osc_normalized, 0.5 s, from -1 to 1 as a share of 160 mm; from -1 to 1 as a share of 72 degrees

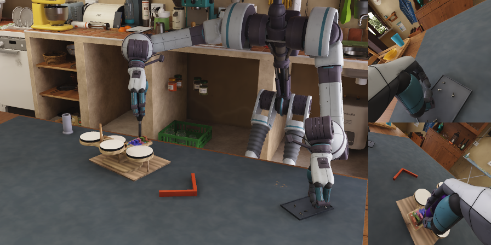R 621 -402 956, -2 2 -100, 94 35 -1, 24, tips 23 37 152, 33 79 154, 9 84 155. L 753 330 789, 4 -2 -100, -88 -47 -3, 0, tips 24 -45 133, 27 -72 135, 8 -54 93. Base. Camera 2017 472 1547, -84 -41 -37, -44 90 0

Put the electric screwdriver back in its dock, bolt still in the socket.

[-0.013, -0.017, 0.000, 0.000, 0.000, 0.000, 0.85, 0.000, 0.006, 0.000, 0.000, 0.000, 0.000, 0.000, 0.000, 0.000, 0.000, 0.000, 0.000, 0.000, 0.000, 0.000, 1.00, 0.000, 0.000, 0.000, 0.000, 0.000, 0.000, 0.000, 0.000, 0.000, 0.000, 0.000, 0.000]
